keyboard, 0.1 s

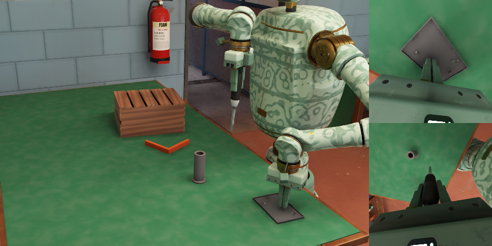R 181 400 1333, 0 100 0, 58 0 81, 31. L 326 721 1138, 0 100 0, -83 0 55, 2. Base. Camera 741, 1 37 93, 100 -2 0

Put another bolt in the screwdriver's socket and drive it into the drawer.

R> x31 L> a1 r8 w1 i1 z2
